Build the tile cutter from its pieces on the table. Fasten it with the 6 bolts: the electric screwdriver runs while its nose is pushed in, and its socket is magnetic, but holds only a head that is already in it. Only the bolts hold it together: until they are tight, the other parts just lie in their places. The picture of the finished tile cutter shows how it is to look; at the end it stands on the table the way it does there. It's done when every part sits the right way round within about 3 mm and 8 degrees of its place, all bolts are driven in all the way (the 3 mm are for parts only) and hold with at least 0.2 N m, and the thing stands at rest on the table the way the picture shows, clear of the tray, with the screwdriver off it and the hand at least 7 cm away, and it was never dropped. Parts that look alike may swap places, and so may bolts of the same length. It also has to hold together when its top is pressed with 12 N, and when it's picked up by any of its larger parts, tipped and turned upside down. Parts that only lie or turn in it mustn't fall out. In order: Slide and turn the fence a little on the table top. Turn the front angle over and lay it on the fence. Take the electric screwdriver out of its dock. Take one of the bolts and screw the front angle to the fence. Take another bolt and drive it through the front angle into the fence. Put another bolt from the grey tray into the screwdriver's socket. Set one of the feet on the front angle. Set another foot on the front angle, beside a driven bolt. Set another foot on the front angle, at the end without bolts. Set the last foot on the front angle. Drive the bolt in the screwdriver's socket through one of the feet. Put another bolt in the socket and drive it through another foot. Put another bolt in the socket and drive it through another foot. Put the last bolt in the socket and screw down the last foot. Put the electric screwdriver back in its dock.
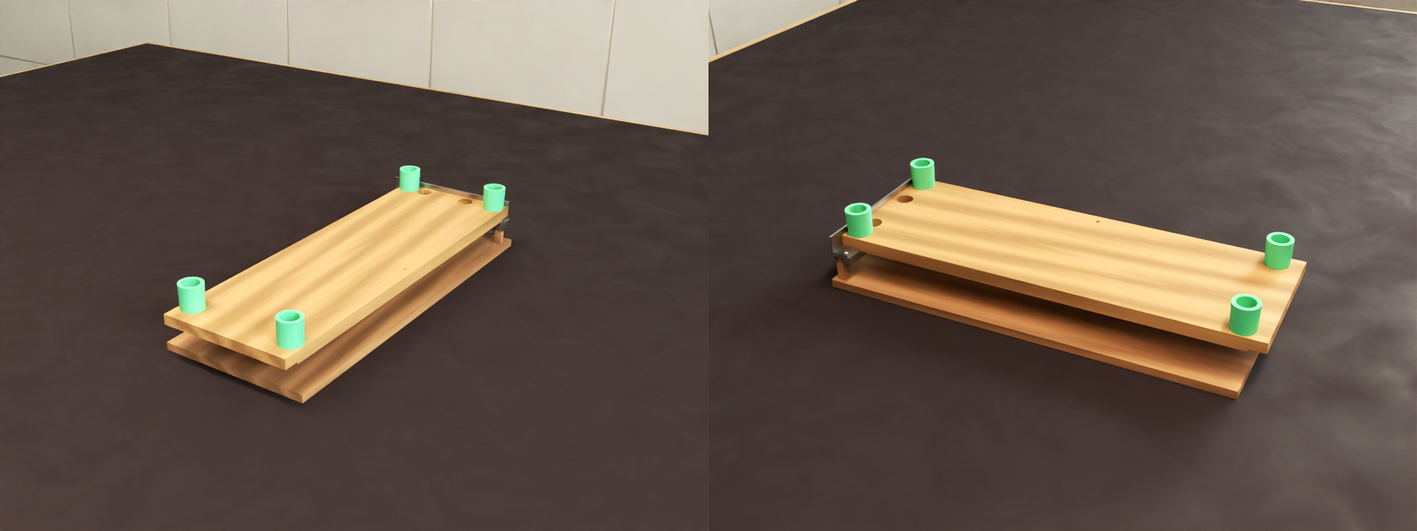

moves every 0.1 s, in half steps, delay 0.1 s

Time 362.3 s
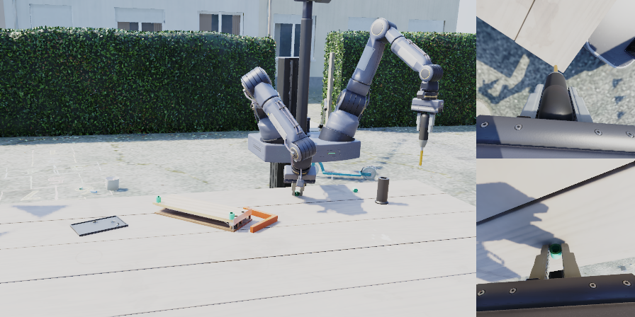C513 R557630668502585553400500504017e516528680 L691578719500600500432500573036e657477776

R484460496496502507500
R465452489494508515500
R445458483492512523500
R431472480488514530500
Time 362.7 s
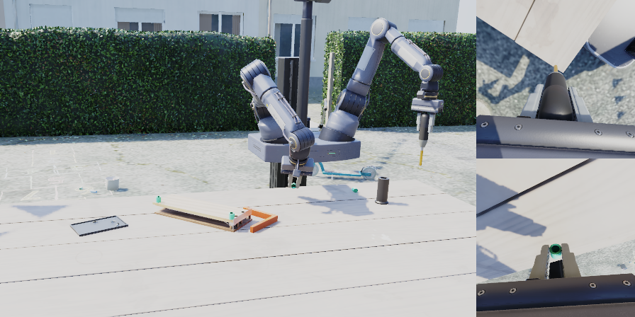C513 R549621666495587549401489509017e515519684 L691578719500600500432500573036e657477776

R425484478485514531500
R421490476483516530500
R423496477482516529500
R424500480481514530500
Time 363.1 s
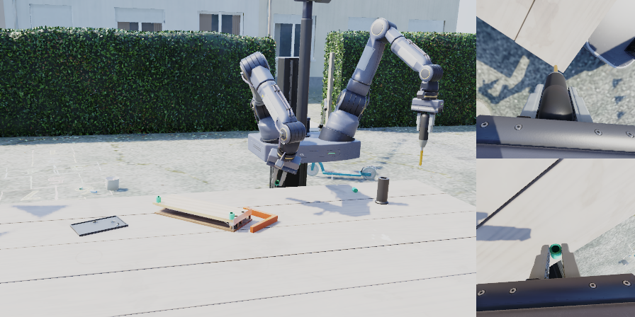C513 R533619661481589541408469524017e515514687 L691578719500600500432500573036e657477776

R428498480482514529500
R429496479480516528500
R428496478478516527500
R427496475476514526500
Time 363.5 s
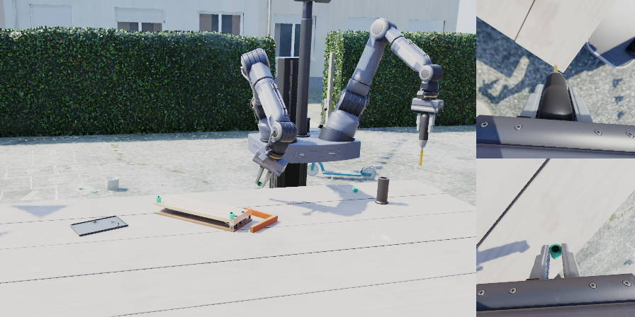C513 R517618656466589531420455540017e516511689 L691578719500600500432500573036e657477776

R425496474475514525500
R427494475475514525500
R428492478473516524500
R427492479474514522500
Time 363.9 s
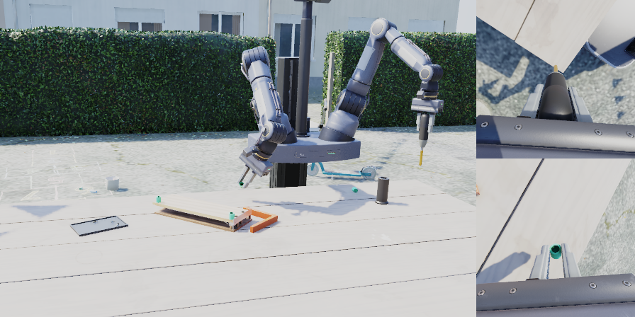C513 R500618651452586519435451558017e516509690 L691578719500600500432500573036e657477776

R428492480472514521500
R430494481470514520500
R431494480470512520500
R428492478470512520500
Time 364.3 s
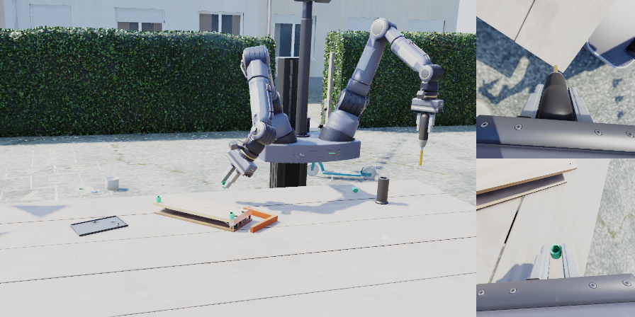C513 R484616646440580507450455574017e517508691 L691578719500600500432500573036e657477776

R430492477470512517500
R430492477468512516500
R435492477468510516500
R435492477466510515500
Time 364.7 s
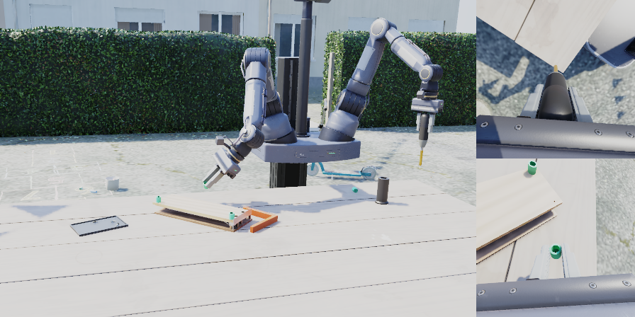C513 R469615641430571496462468587017e518510689 L691577719500600500432500573036e657477776

R432492478464510514500e499516490
R429494479465508513500
R434500479468506512500
R438506479469506510500
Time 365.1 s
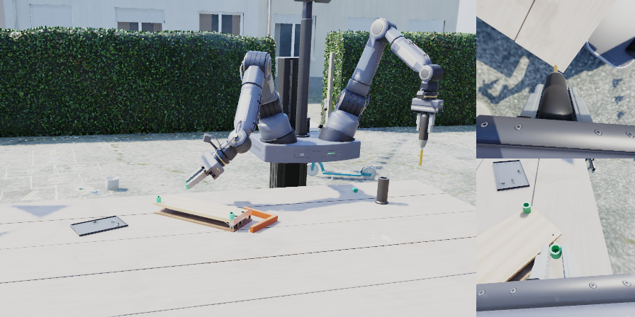C513 R454614636423561484471488595017e517514687 L691577719500600500432500573036e657477776

R452508482475506509500
R470506488484502505500
R486502497492500502500
R493498501
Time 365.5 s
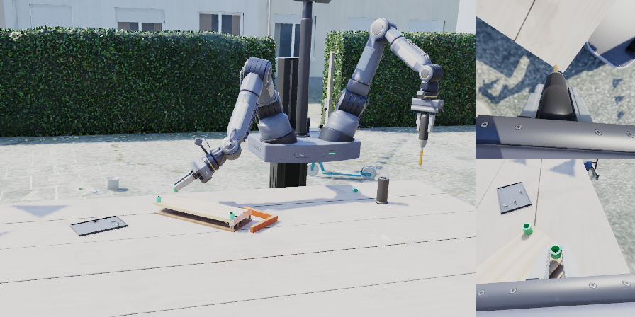C513 R446616633419555478474500596017e517519684 L691577719500600500432500573036e657477776

hold
hold
hold
hold
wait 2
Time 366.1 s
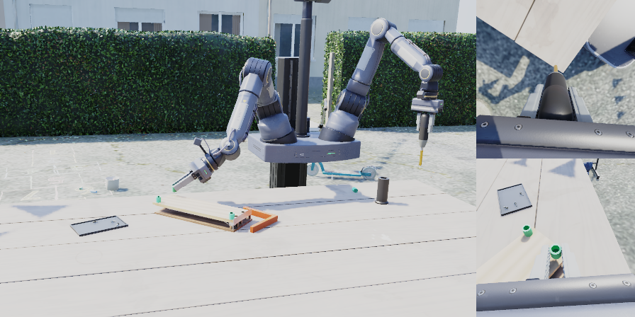C513 R446616633419555478474500596017e517519684 L691577719500600500432500573036e657477776

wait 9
R501500503
R501508503
R501516503
R500516504
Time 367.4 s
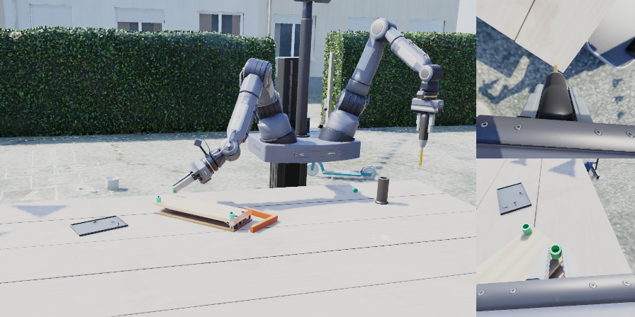C513 R446618633419555478474500596017e518520683 L691577719500600500432500573036e657477776

R498512503
R499506502
R499504502
hold
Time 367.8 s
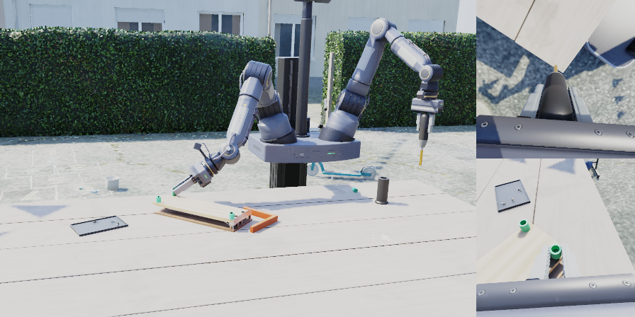C513 R446620634419555478474500596017e518522682 L691577719500600500432500573036e657477776

hold
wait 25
R501500503500502500515
R499500502500502500512
hold
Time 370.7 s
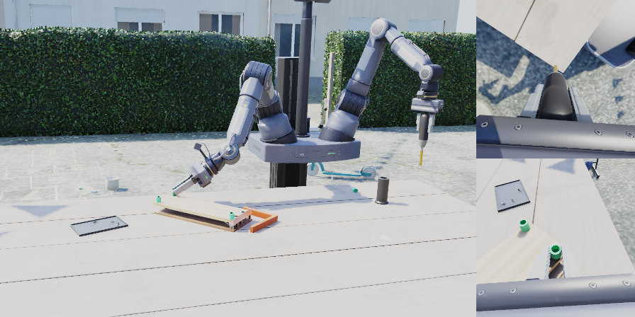C513 R446620634419554479474500597017e518522682 L691578719500600500432500573036e657477776

hold
hold
R501498503
R501492503
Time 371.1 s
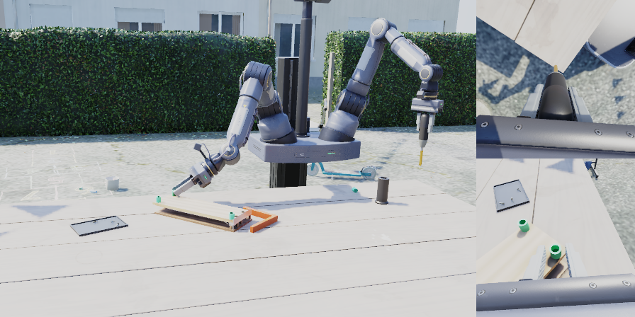C513 R446620634419555479474499597029e518522682 L691577719500600500432500573036e657477776

R503480504
R513468505497500498500
R538462510491502492500
R564466520485508487500
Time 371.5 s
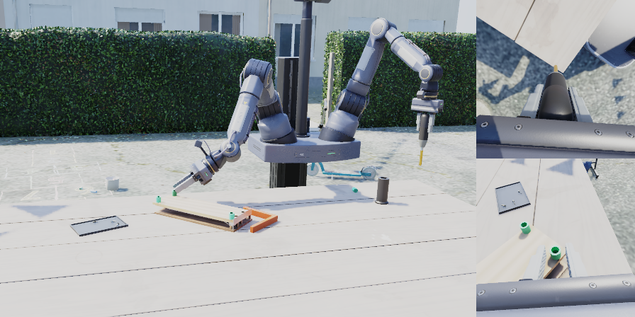C513 R448616634420555478474502597029e519516685 L691577719500600500432500573036e657477776

R585480529480512479500
R595494535475514475500
R599504537474516474500
R599508535474518474500
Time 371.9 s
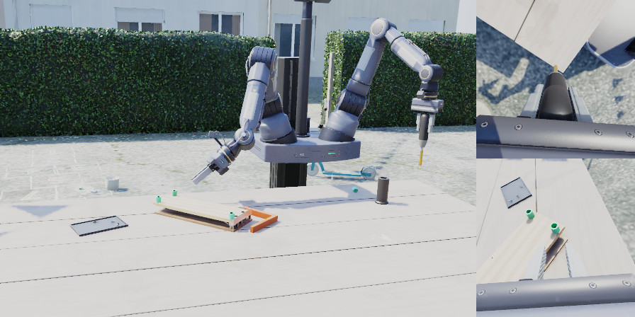C513 R468612640427563474485521596029e525505691 L691578719500600500432500573036e657477776

R604508535474518474500
R605510534476518473504
R603512533479518472500
R603514533479518472500
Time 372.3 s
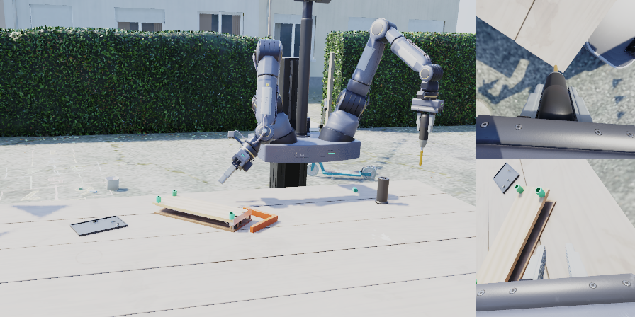C513 R491614647437572470504541591029e530500696 L691578719500600500432500573036e657477776

R602514535479520472500
R604512535481522473504
R600508534482522471497
R600508534482520471500
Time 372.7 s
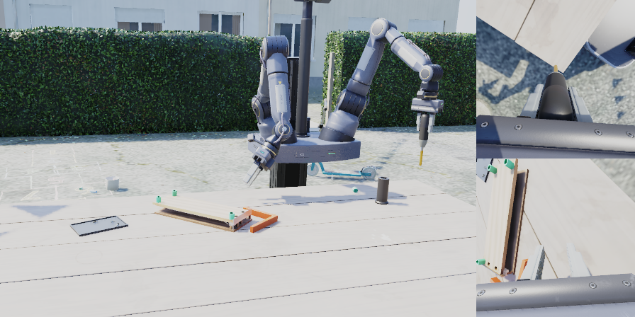C513 R514617653447578467527552581033e536497698 L691578719500600500432500573036e657477776

R604508535484520471500
R605510538486522472500
R601510536486524472500
R595508535486522472500
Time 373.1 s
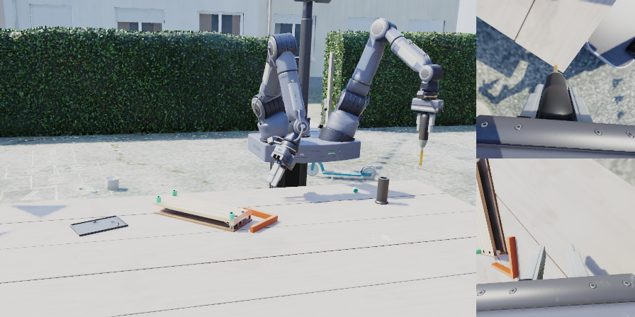C513 R537619661459584464551553568030e544496700 L691578719500600500432500573036e657477776

R597502536487522470500
R598500534490522469505e523498508
R596504533492524470500
R599510533492524470500
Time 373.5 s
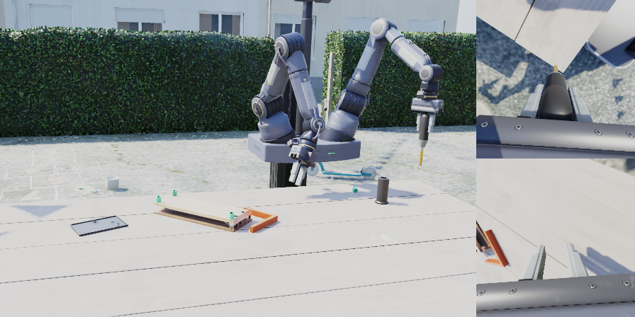C513 R559620668472588462572546552030e550496702 L691578719500600500432500573036e657477776

R605510534492524470500
R603506533493524471505
R606502532494524469497
R600500531496524470500
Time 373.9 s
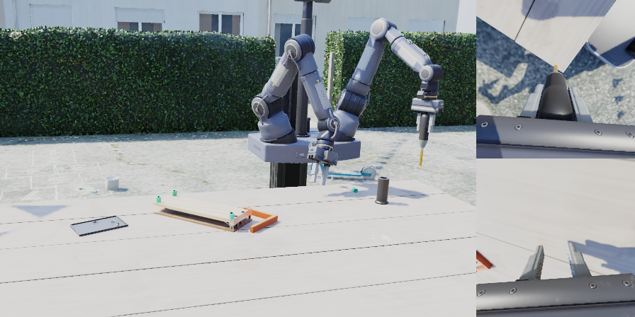C513 R583622674484591461589530534035e561498705 L691578719500600500432500573036e657477776

R595502535496524470500
R593506539498524471500
R590510537500520472500
R581510527499518477500e538520510
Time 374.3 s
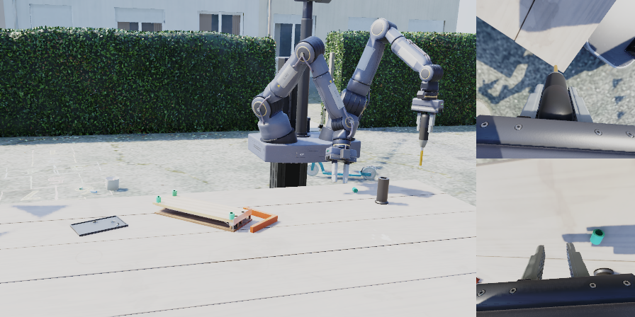C513 R604623681497592460598511516032e571500708 L691578719500600500432500573036e657477776

R555508517500512484500
R530504512500508488500
R510500506
hold
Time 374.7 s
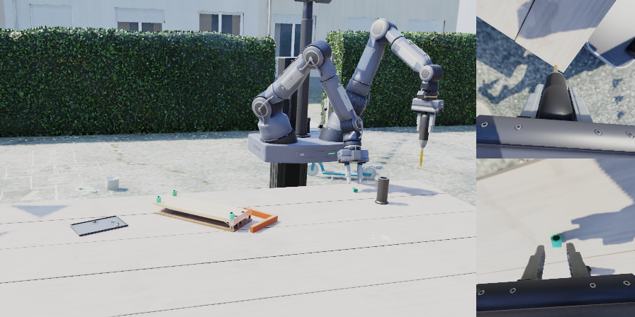C513 R615625685503591460600500508032e575502710 L691578719500600500432500573036e657477776

hold
hold
hold
hold
hold
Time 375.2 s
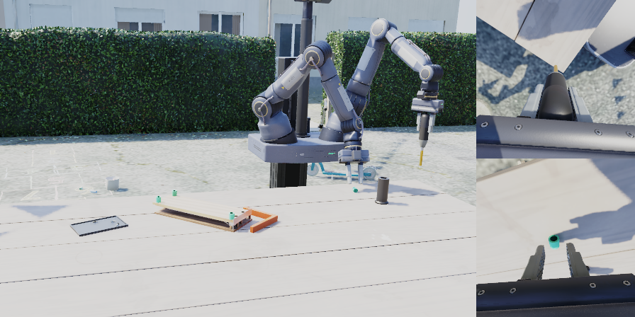C513 R615625684503591460600500508032e575502710 L691578719500600500432500573036e657477776

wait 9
R497502501
R496510500
R496518500
R496522500
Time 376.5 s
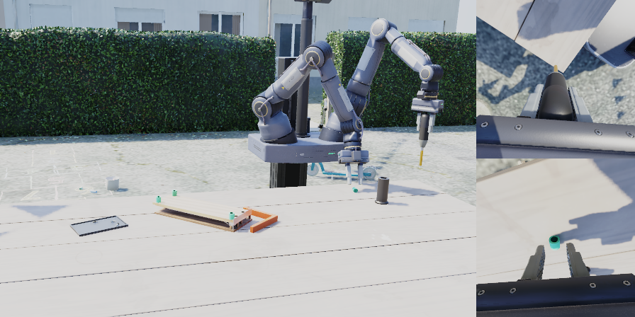C513 R615626684503591460600500508032e577504709 L691578719500600500432500573036e657477776

R495522502
R497516501
R497510501
hold
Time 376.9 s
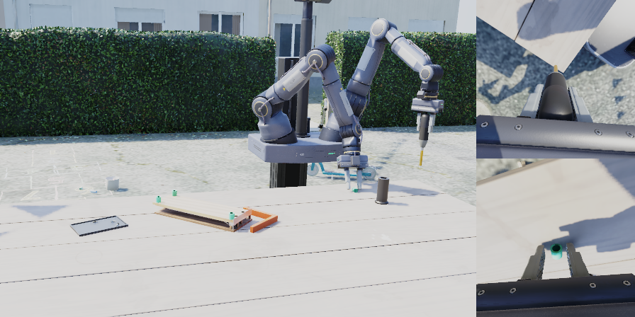C513 R615631684503591460600500508032e579506709 L691578719500600500432500573036e657477776

hold
R499498502500500500479
hold
hold
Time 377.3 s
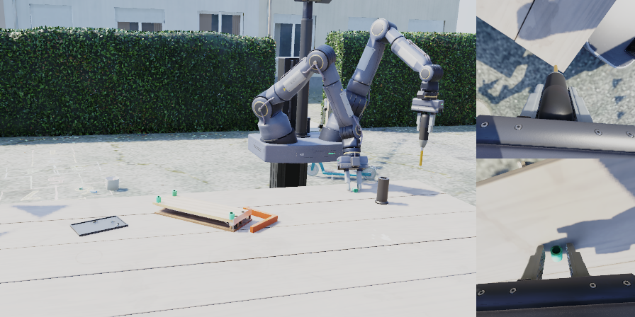C513 R615631684503592460600500508032e579506709 L691578719500600500432500573036e657477776

hold
hold
hold
hold
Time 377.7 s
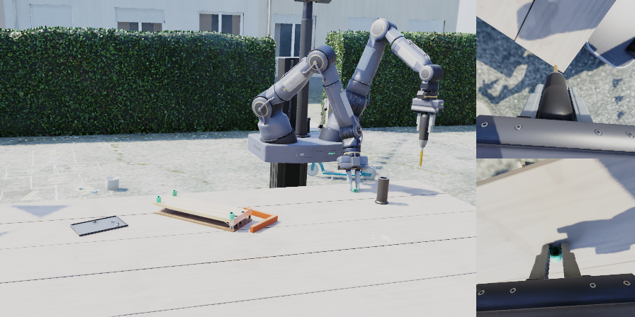C513 R615631684503592460600500508017e579506709 L691578719500600500432500573036e657477776

hold
R497500501500500500492
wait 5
R497496501
R496486503
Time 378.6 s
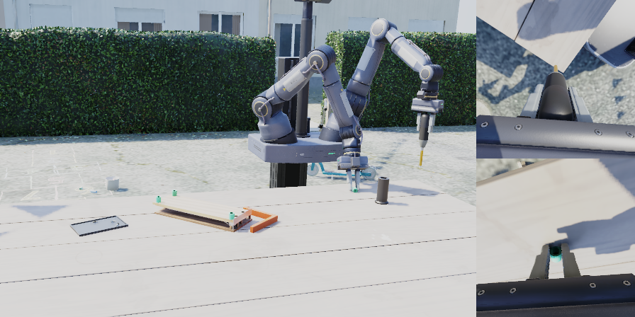C513 R615631684503592460600500508017e579506709 L691578719500600500432500573036e657477776

R497472501
R500454500
R500442500
R497438501
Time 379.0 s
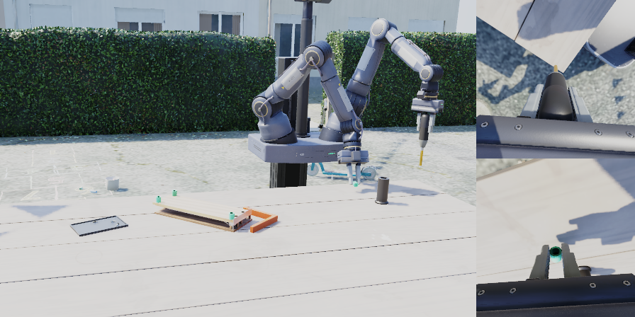C513 R615622684503592460600500508017e573501710 L691578719500600500432500573036e657477776

R496444503
R498462503
R497478501
hold
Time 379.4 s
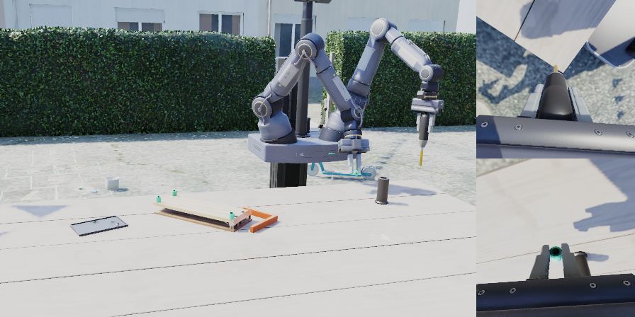C513 R615613684503592460600500508017e567496712 L691578719500600500432500573036e657477776

hold
hold
R499498502
hold
B500497500
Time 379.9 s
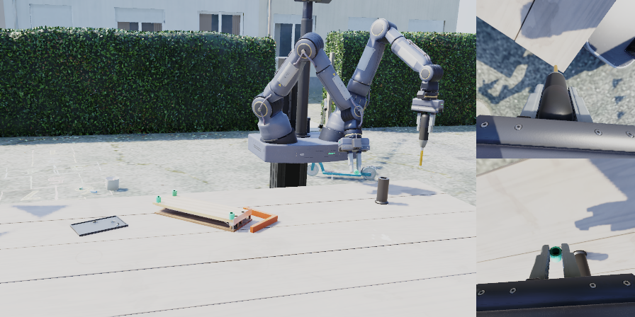C513 R615613684503592460600500508017e567495712 L691578719500600500432500573036e657477776

R497498501 B501491500
B502483500
B503476500
B504469500
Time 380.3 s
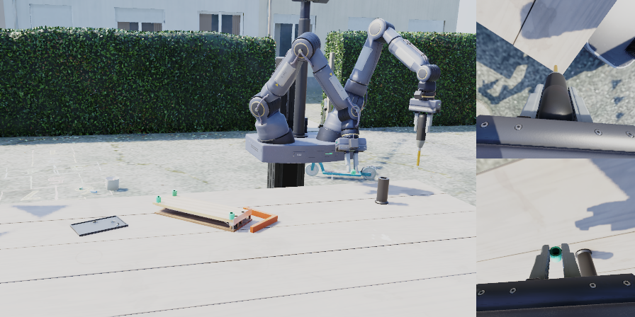C513 R608613682503592460600500508017e561495709 L685578717500600500432500573036e650477774

B505464500
B506457501
B507452501
B507447500
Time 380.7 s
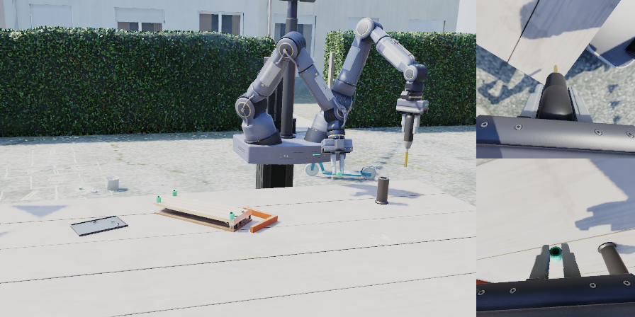C513 R591613675503592460600500508017e544495702 L668578710500600500432500573036e633477767

B508442500
B508438500
B508435500
B509432500
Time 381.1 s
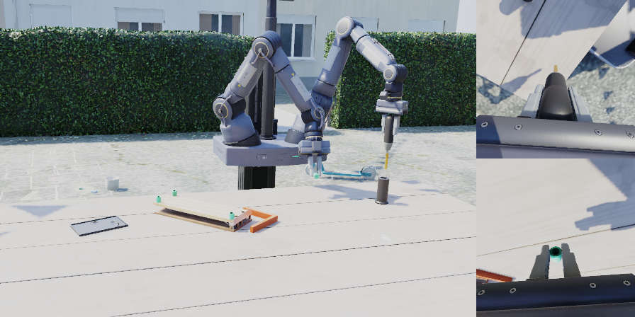C513 R566613664503592460600500508017e519495691 L643578699500600500432500573036e608477756

B509431501
B510429501
B510428500
B509430500
